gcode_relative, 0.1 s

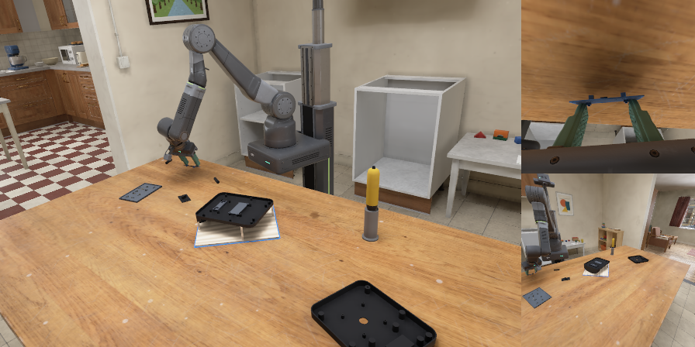R 431 -168 47, -41 -29 -87, 57 -82 0, 50. Base. Camera 930 1305 630, -46 -79 -40, -85 53 -8

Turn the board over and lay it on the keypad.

G91 G1 X1.3 Y0.5 Z0.5 A2.6 B-3.5 C-0.1 S47.2
